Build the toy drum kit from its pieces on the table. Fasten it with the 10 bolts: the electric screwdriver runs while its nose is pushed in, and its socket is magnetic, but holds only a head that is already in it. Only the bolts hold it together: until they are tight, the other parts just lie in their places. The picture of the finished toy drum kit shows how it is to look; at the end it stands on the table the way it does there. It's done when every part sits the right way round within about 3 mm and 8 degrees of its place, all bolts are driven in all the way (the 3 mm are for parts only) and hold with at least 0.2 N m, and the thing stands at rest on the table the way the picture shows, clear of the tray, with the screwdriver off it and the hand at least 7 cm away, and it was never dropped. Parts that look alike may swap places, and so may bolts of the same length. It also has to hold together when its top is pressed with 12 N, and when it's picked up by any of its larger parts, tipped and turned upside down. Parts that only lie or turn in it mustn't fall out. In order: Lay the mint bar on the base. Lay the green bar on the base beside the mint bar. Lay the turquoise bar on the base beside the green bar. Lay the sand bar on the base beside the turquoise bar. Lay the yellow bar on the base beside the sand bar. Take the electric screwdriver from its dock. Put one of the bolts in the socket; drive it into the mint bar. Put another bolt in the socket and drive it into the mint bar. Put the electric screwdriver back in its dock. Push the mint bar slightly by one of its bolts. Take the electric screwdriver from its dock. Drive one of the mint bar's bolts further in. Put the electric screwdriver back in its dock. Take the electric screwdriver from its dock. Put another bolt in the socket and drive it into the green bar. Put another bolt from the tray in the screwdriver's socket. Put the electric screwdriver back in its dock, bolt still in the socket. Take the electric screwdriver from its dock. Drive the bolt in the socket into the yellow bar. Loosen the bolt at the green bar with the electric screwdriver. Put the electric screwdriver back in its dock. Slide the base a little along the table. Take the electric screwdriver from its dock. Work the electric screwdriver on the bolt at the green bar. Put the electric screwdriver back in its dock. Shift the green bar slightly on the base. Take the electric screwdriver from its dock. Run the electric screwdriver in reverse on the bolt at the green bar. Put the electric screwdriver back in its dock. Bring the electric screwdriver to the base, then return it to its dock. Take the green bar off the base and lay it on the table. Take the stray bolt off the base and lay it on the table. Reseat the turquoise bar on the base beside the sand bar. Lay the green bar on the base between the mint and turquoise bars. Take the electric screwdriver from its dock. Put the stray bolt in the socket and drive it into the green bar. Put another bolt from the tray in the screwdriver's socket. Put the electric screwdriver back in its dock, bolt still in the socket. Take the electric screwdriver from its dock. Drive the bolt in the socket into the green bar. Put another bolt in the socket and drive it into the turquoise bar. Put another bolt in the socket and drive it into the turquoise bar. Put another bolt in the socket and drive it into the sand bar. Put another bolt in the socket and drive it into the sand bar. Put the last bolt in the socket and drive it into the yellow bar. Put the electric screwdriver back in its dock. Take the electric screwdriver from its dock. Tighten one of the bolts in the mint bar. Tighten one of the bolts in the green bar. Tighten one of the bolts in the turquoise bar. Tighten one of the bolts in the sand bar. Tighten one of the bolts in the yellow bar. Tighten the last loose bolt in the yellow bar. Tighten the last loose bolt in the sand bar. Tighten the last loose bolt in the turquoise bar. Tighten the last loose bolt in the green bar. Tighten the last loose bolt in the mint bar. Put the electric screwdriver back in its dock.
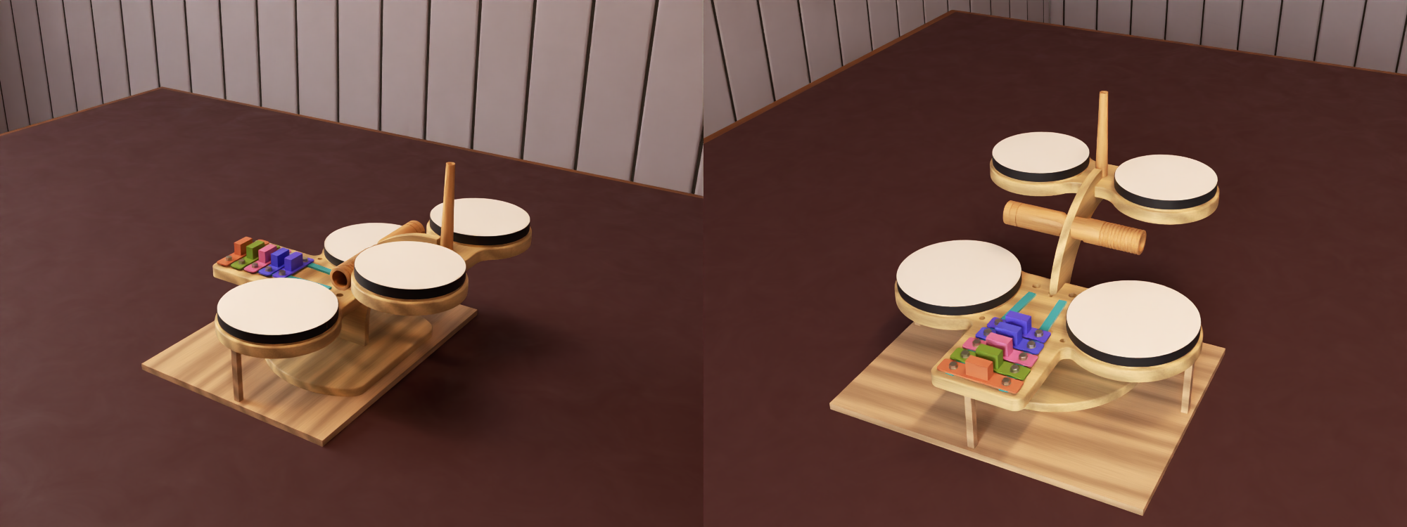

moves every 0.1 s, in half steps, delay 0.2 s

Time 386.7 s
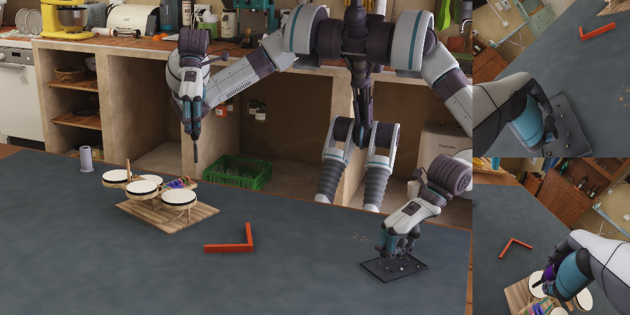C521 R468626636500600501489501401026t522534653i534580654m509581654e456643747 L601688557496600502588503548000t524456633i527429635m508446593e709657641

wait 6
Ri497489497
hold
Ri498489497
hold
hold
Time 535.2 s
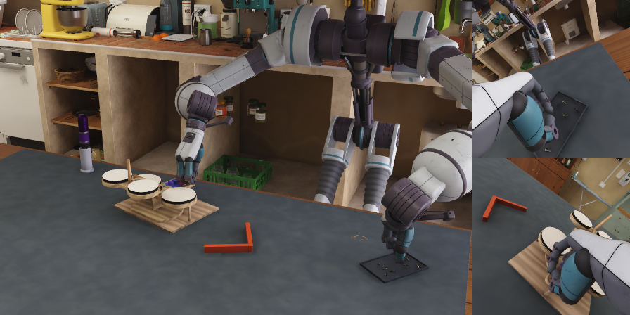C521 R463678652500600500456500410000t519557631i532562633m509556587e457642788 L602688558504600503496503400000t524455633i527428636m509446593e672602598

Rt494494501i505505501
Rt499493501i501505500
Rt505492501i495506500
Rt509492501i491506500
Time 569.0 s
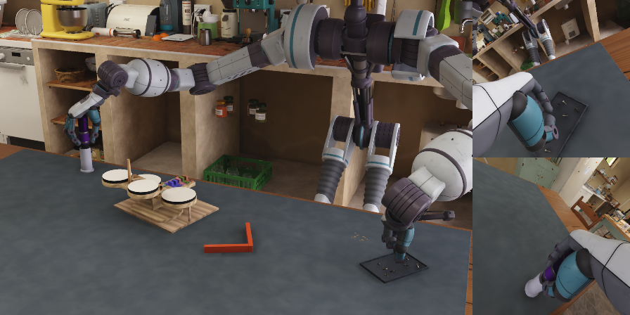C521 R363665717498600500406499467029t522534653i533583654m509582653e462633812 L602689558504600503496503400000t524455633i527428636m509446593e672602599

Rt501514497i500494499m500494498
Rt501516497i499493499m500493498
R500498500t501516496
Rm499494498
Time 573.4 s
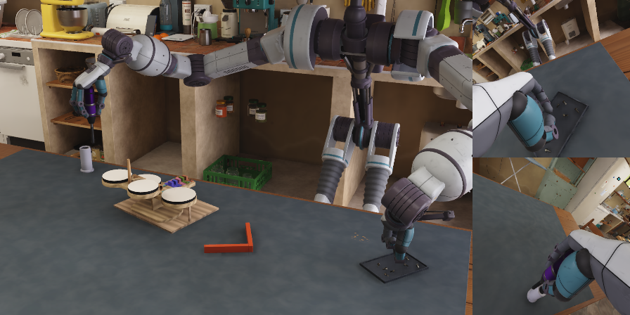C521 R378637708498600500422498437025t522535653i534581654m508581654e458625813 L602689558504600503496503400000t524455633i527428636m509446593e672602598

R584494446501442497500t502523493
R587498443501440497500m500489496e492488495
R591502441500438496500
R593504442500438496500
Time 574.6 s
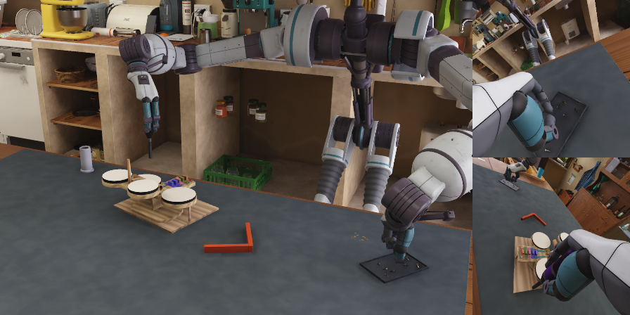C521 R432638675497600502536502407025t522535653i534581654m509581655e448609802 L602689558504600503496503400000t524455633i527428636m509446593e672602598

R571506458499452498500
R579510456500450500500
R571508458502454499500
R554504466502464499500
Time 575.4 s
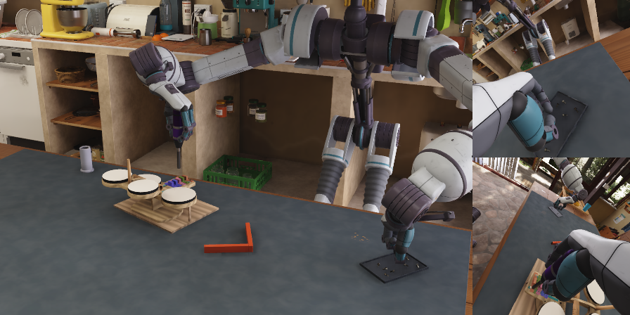C521 R454641661497600501578503437025t522535653i534581654m509581655e447625777 L602689558504600503496503400000t524455633i527428636m509446593e672602598

hold
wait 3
R501498502
hold
hold
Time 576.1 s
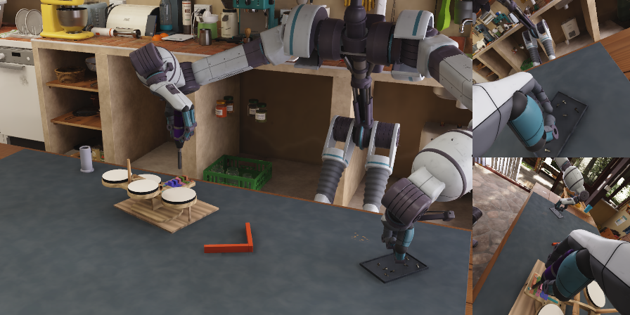C521 R454641661498600501578502437025t522535653i534581654m509581655e447625777 L602689558504600503496503400000t524455633i527428636m509446593e672602598

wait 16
R500498500500504500500
R500500500499512498500
R501502502497522499500
R502502503497530499500
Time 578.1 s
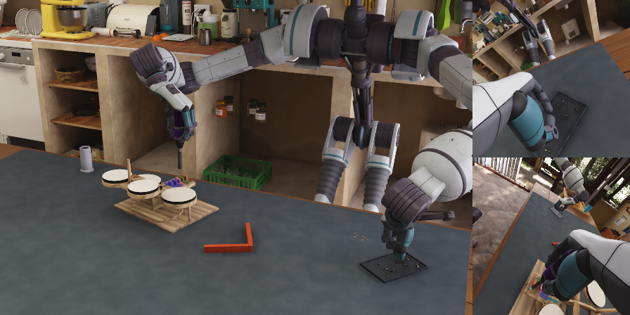C521 R454641661498600501576502436025t522535653i534581654m509581655e447624778 L602689558504600503496503400000t524455633i527428636m509446593e672602598

R502504503496538498500
R501504502496544498500
R501502502497548499500
R500498500497548499500
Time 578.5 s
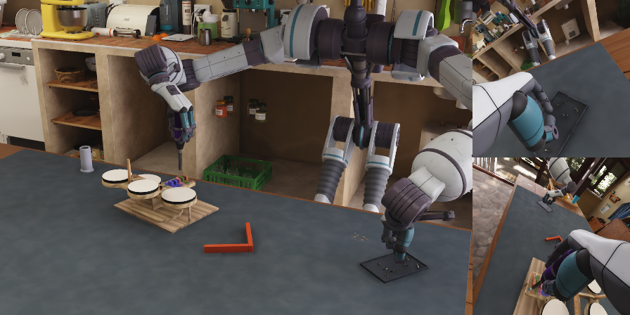C521 R454643662499600500559500419025t522535653i534581654m509581655e448622787 L602689558504600503496503400000t524455633i527428636m509446593e672602598

R502498499497550499500
R502498499498552501500
R503498501498552501500e502480529
R501498502498548501500
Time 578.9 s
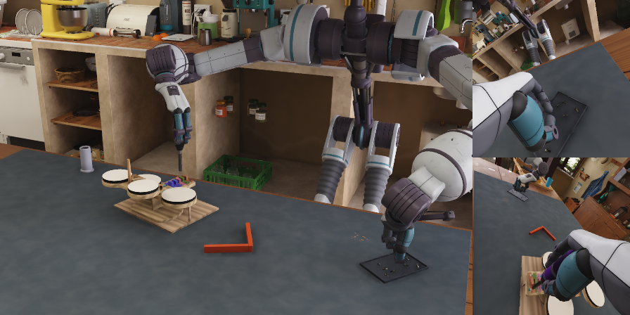C521 R454643662499600499527500404025t522535653i534581654m509581655e448616796 L602689558504600503496503400000t524455633i527428636m509446593e672602598

R500498500498542501500
R500494500500534500500
R503498501500524500500
R500498500500514500500
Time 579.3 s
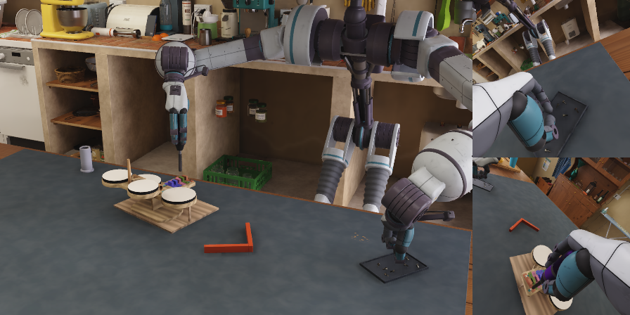C521 R454643662499600499492499400025t522535653i534581654m509581655e448614799 L602688558504600503496503400000t524455633i527428636m509446593e672602598

R500498500498506501500
hold
hold
hold
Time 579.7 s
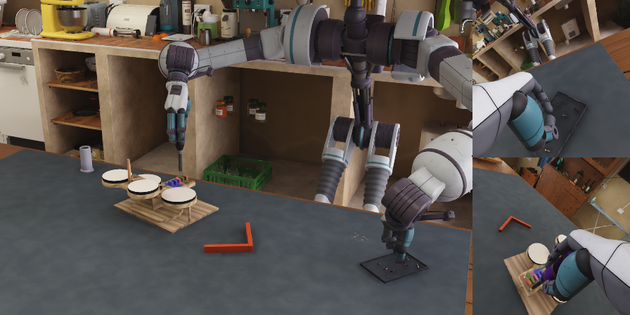C521 R454643662499600499485499401025t522535653i534581654m509581655e449614799 L602689558504600503496503400000t524455633i527428636m509446593e672602598

hold
hold
hold
Rt502521494
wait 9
R503498501500504500500
R503500501500508500500
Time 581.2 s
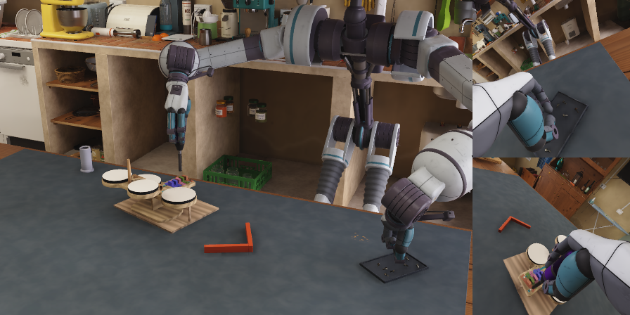C521 R454643662499600499485499401025t522535653i534581654m509581655e449614799 L602689558504600503496503400000t524455633i527428636m509446593e672602598

R503500501500516500500
R500498500500526500500
R500496500502536499500
R502496499501542502500
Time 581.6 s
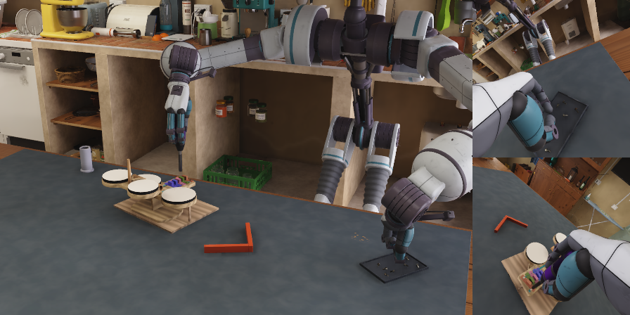C521 R455643662499600499474499403025t522535653i534581654m509581655e449615798 L602689558504600503496503400000t524455633i527428636m509446593e672602598

R502498499501546502500
R502498499500548500500
R500496500500550500500
R502496499501552502500
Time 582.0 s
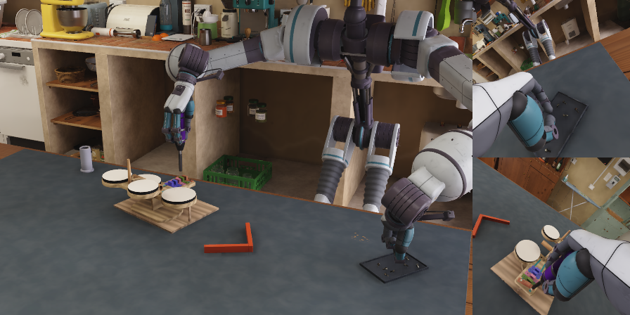C521 R455643661499600500444499417025t522535653i534581654m509581655e449620793 L602689558504600503496503400000t524455633i527428636m509446593e672602598

R502498499501552502500
R502498499501550502500
R502498499503544501500
R502498499503538501500e502520447
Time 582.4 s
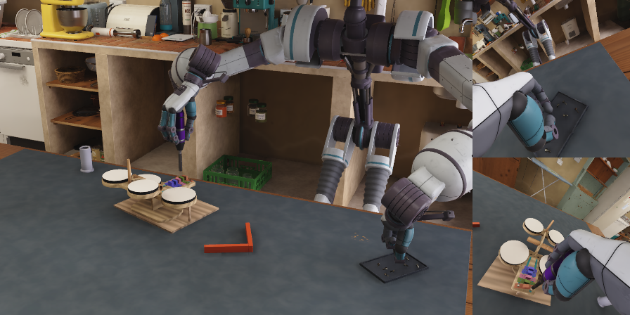C521 R455643661499600499418499443025t522535653i534581654m509581655e450629782 L602689558504600503496503400000t524455633i527428636m509446593e672602598

R502500499503530501500i498490497e497500462
R502498499501520502500e492488476
R502498499501510502500
hold
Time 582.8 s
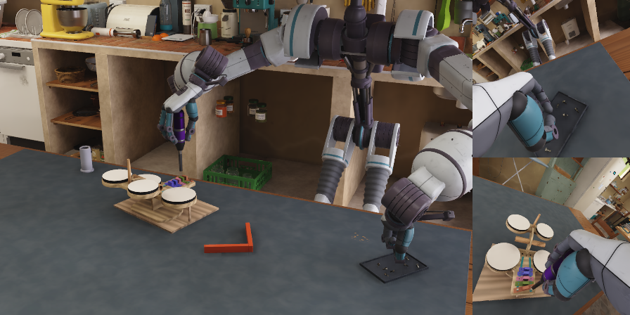C521 R455643661499600500407499462025t522535653i534581654m509581655e449631774 L602689558504600503496503400000t524455633i527428636m509446593e672602598

hold
hold
hold
Rt501521494
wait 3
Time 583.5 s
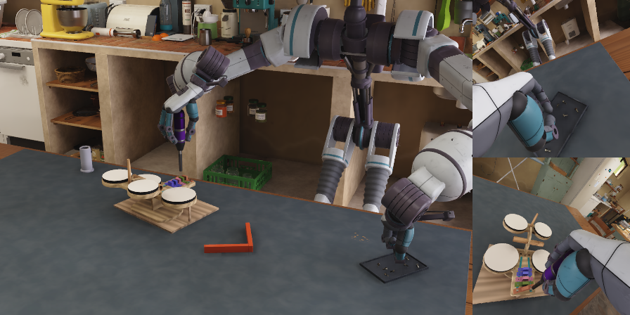C521 R455643661499600501407499463025t522535653i534581654m509581655e449631773 L602689558504600503496503400000t524455633i527428636m509446593e672602598

hold
hold
hold
Rm500489495
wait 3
Rt501522493
Ri498489497
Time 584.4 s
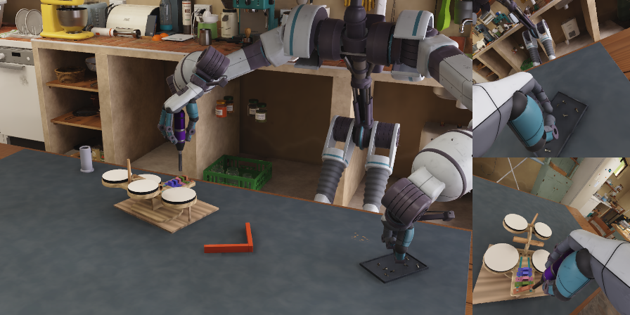C521 R455643661499600501407499463025t522535653i534581654m509581654e449631773 L602689558504600503496503400000t524455633i527428636m509446593e672602598

hold
Rm500488496
Rt502523493
hold
hold
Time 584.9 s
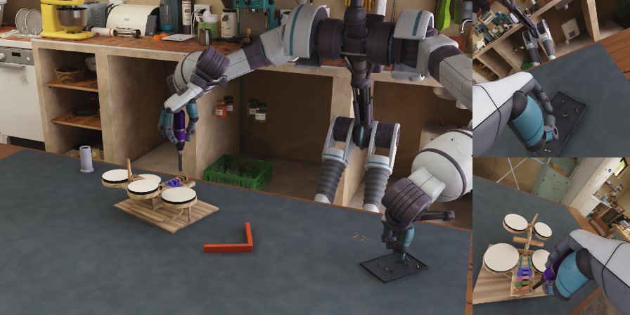C521 R455643661499600501407499463025t522535653i534581654m509581655e449631773 L602689558504600503496503400000t524455633i527428636m509446593e672602598

Rt502522493
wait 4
Rt502521494
Ri498490497
hold
Rm499489495
hold
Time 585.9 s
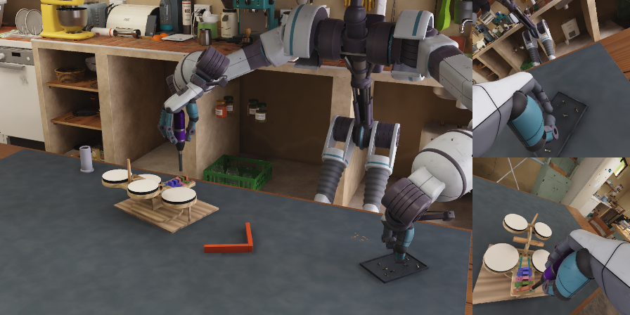C521 R455643661499600501407499463025t522535653i533581654m509581654e449631773 L602689558504600503496503400000t524455633i527428636m509446593e672602598

hold
Rt501522493i498489497
Rt502523493m500488496
hold
Rm500488495
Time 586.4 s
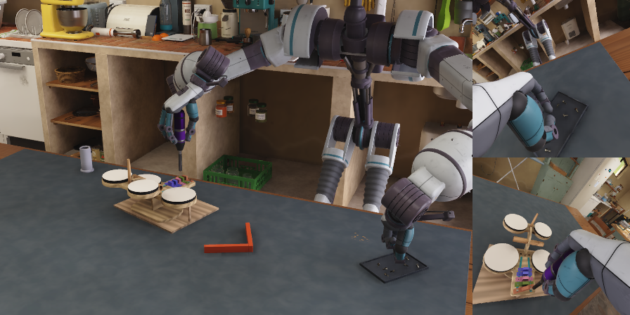C521 R455643661499600501407499463025t522535653i533581654m509581654e449631773 L602689558504600503496503400000t524455633i527428636m509446593e672602598

hold
Rt501522493
hold
hold
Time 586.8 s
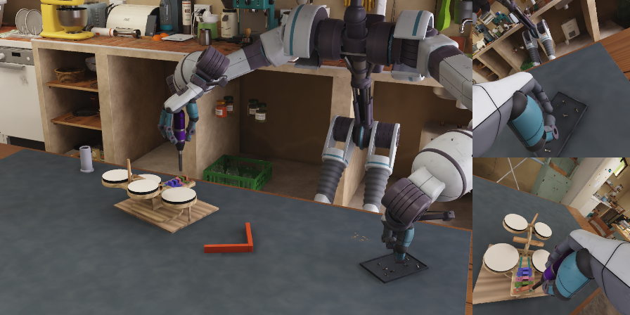C521 R455643661499600501407499463025t522535653i533581654m509581654e449631773 L602689558504600503496503400000t524455633i527428636m509446593e672602598

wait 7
R499498503e497490502
R499502503e493482507
R499506503e493478511
R499510503e494478513
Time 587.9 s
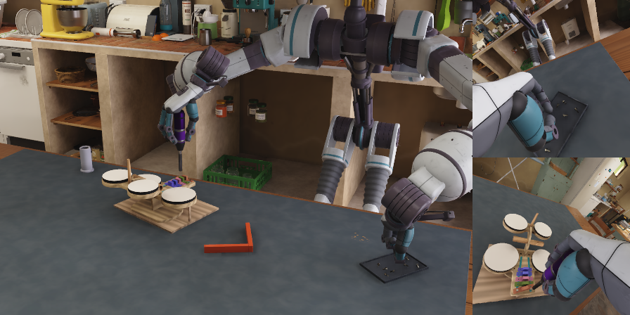C521 R455644661499600501407499463025t522535653i533581654m509581654e448629774 L602689558504600503496503400000t524455633i527428636m509446593e672602598

R499514503
R499516503
R498514501
R497506499
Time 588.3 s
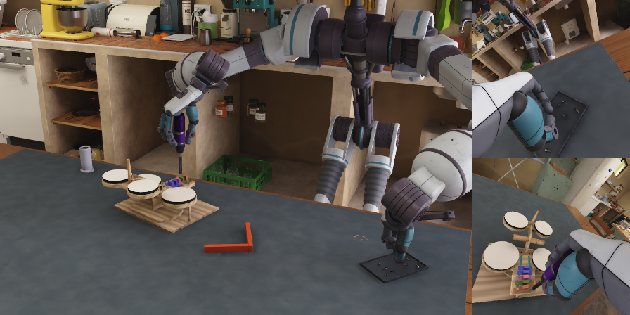C521 R455647662499600501407499463025t522535653i533581654m509581654e448627777 L602689558504600503496503400000t524455633i527428636m509446593e672602598

R500502500
Rt501523493
hold
hold
hold
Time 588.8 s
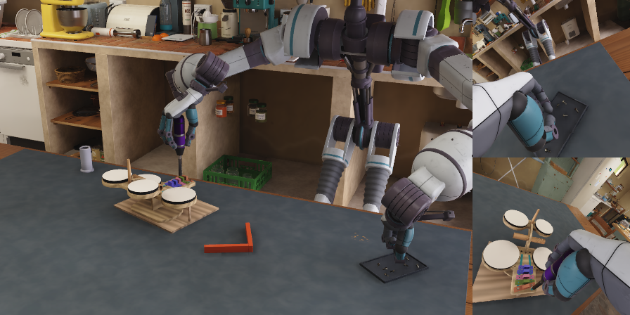C521 R454647662499600501407499463025t522535653i533581654m509581654e448627777 L602689558504600503496503400000t524455633i527428636m509446593e672602598

hold
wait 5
Rt500523493
hold
hold
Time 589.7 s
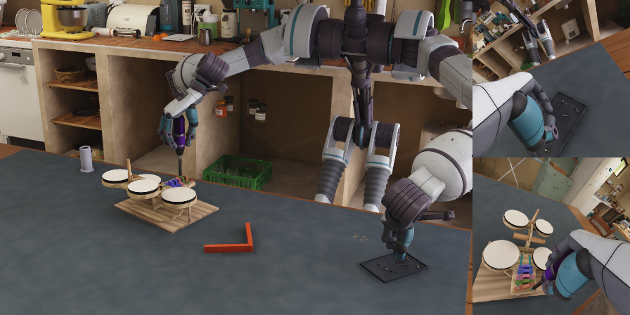C521 R454647662499600501407499463025t522535653i533581654m509581654e448627777 L602689558504600503496503400000t524455633i527428636m509446593e672602598

hold
R500500500502494499500t502523493
R500500500502480499500
R498500501500466500500
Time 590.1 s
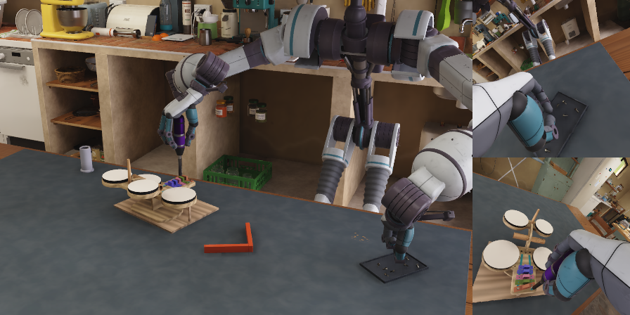C521 R455647662499600501407499462025t521535653i533581654m509581654e448626777 L602689558504600503496503400000t524455633i527428636m509446593e672602598

R499500503500462500500
R499500503499462498500
R500498500499460498500
R500498500497460499500
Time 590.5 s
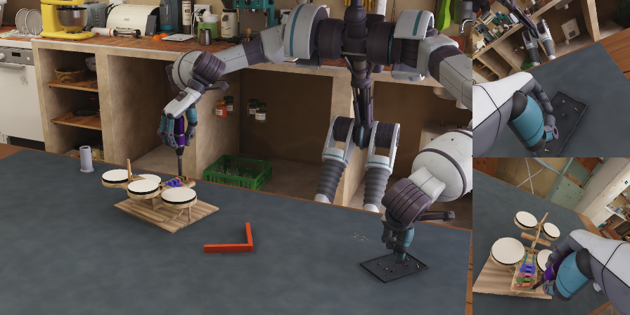C521 R454647662499600501420500440025t521535653i533581654m509581654e447619786 L602688558504600503496503400000t524455633i527428636m509446593e672602598

R501500502497462499500
R501500502499462498500
R498498501499462498500
R498498501499462498500
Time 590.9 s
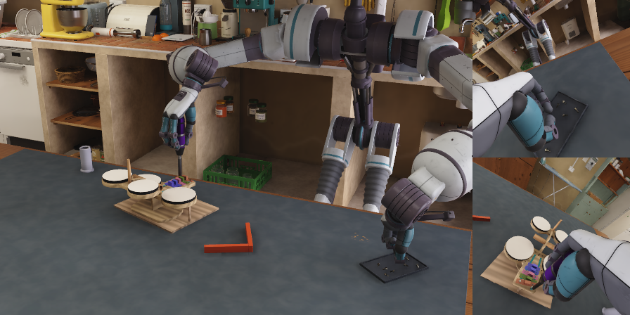C521 R455647662498600501440500420025t521535653i533581654m509581654e446610795 L602688558504600503496503400000t524455633i527428636m509446593e672602598

R500500500499460498500
R500500500499460498500
R498500501500462500500
R500498500500462500500
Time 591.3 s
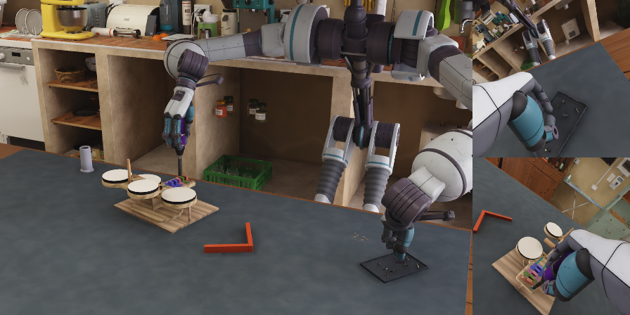C521 R454647662498600500464500407025t521535653i533581654m509581654e446601800 L602689558504600503496503400000t524455633i527428636m509446593e672602598

R500498500499462498500
R500500500499462498500
R497500499499462498500
R499498498499460498500
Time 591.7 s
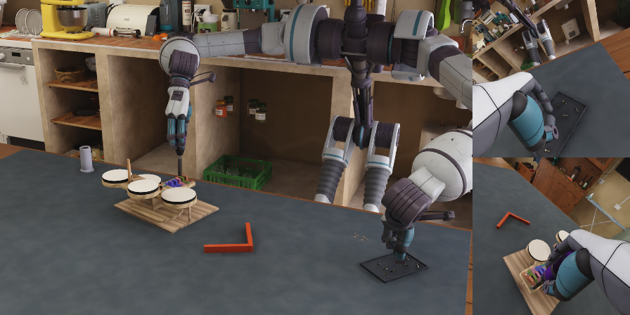C521 R454647662498600500491500400025t521535653i533581654m509581654e446597802 L602689558504600503496503400000t524455633i527428636m509446593e672602598

R499498498500462500500
R500500500500462500500
R500500500500462500500
R500500500500462500500
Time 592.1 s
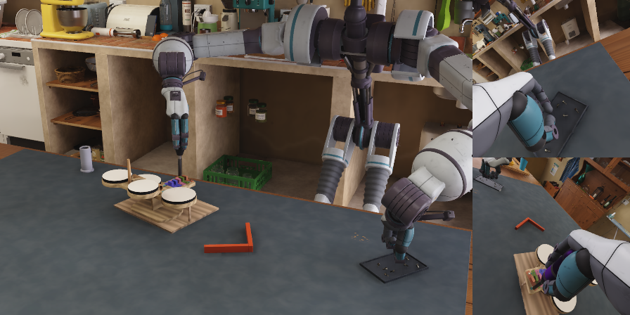C521 R454647662498600499516499401025t521535653i533581654m509581654e446600800 L602689558504600503496503400000t524455633i527428636m509446593e672602598

R500500500502462499500
R499500498502462499500
R499500498502462499500
R501500497500462500500t502523493
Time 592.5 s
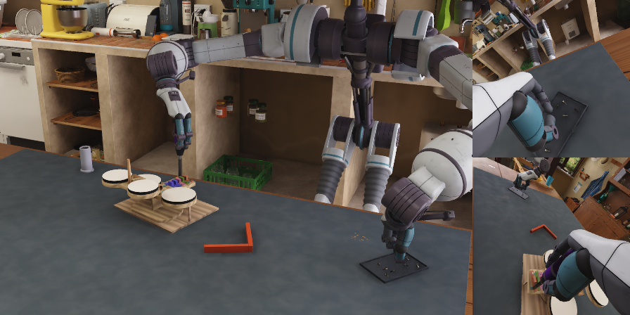C521 R454647662499600499542499409025t521535653i533581654m509581654e446608795 L602689558504600503496503400000t524455633i527428636m509446593e672602598

R502500499500462500500
R502500499502462499500
R499500498502462499500
R499500498503470501500
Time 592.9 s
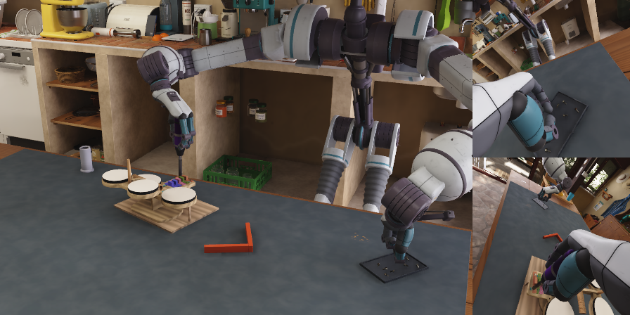C521 R454647662499600498566499425025t521535653i533581654m509581654e446616788 L602689558504600503496503400000t524455633i527428636m509446593e672602598

R502502499501484502500
Ri498489497
hold
Rt503524493
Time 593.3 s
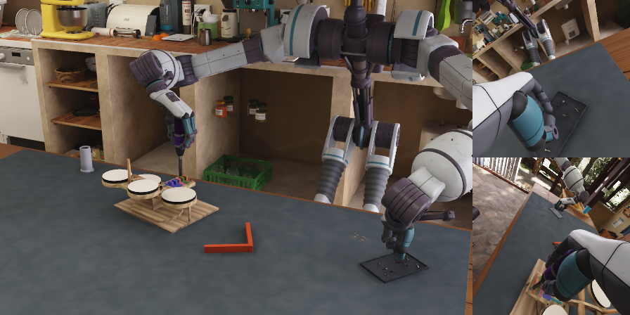C521 R454647661499600498578499438025t521535653i533581654m509581654e446619783 L602689558504600503496503400000t524455633i527428636m509446593e672602598

hold
hold
Re512544485
hold
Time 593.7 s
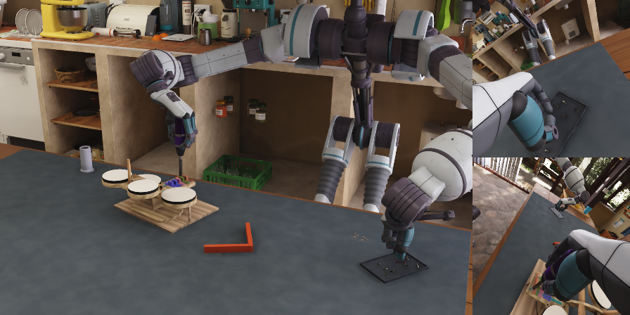C521 R455647662499600498578499437025t522535653i533581654m509581654e446619783 L602689558504600503496503400000t524455633i527428636m509446593e672602598

Rt501524493m500488496
R497498499
hold
Rt502523493
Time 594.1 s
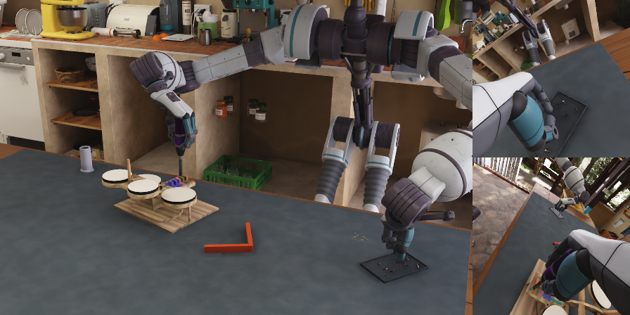C521 R455647662499600498578499437025t522535653i533581654m509581654e447624781 L602688558504600503496503400000t524455633i527428636m509446593e672602598

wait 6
Rt501523493
hold
hold
hold
hold
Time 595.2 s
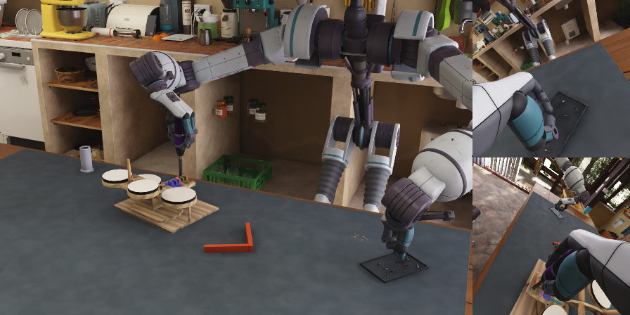C521 R454647661499600498578499437025t522535653i533581654m509581654e447624781 L602689558504600503496503400000t524455633i527428636m509446593e672602598

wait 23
R500500500
R502498499
R502492499m500488496
R500482500
R500474500
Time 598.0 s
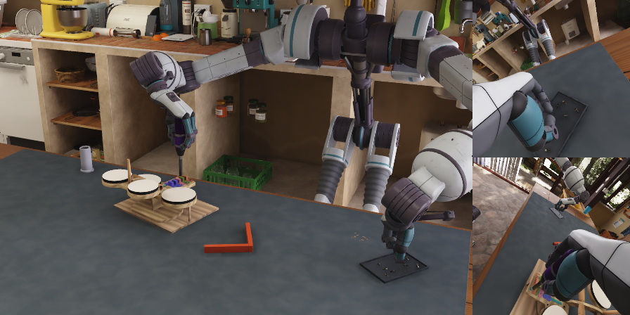C521 R455647661499600498578499437025t522535653i533581655m509581654e447624781 L602689558504600503496503400000t524455633i527428636m509446593e672602598

R498474501t501522493
R498482501
R500490500i499489497
Rm499489496
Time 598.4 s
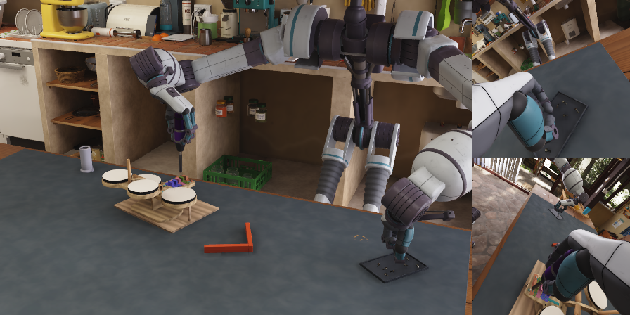C521 R454643662499600498578499437025t522535653i533581655m509581655e447623780 L602689558504600503496503400000t524455633i527428636m509446593e672602598

hold
hold
Rt502521494
hold
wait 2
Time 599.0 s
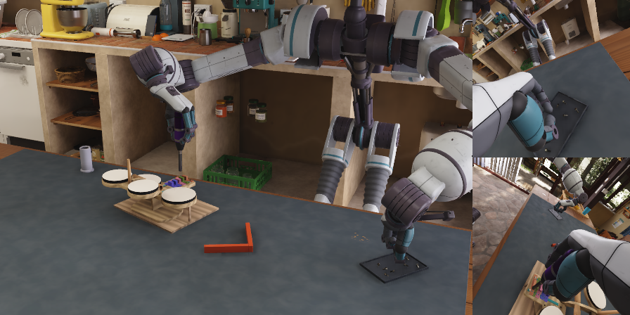C521 R454643661499600498578499437025t522535653i534581655m509581654e447623780 L602689558504600503496503400000t524455633i527428636m509446593e672602598

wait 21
Rm500488495
hold
hold
hold
hold
hold
hold
hold
hold
hold
hold
hold
hold
hold
hold
hold
Rt502521494
hold
hold
hold
hold
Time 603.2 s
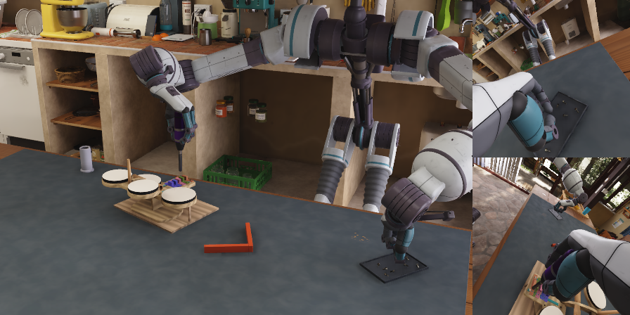C521 R454643661499600498578499437025t522535653i534581655m509581654e447623780 L602689558504600503496503400000t524455633i527428636m509446593e672602598

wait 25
R500498500502502499500
R501498502502508499500
R499496503499520498500
R498492504499534498500
R498492504501546497500
R499492503501550497500
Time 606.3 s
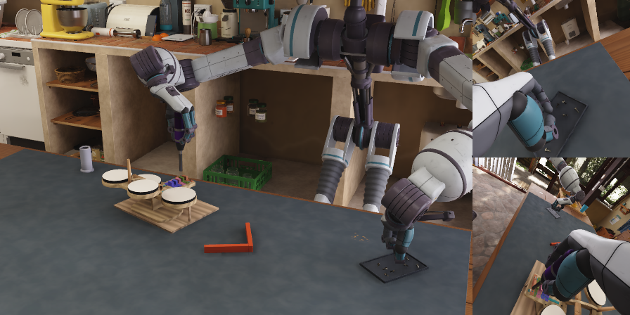C521 R454643662500600499571499430025t522535653i534581655m509581654e447621784 L602689558504600503496503400000t524455633i527428636m509446593e672602598

R499494503500552500500
R501494502500552500500m500489496
R503496501499550498500
R502496499497550499500
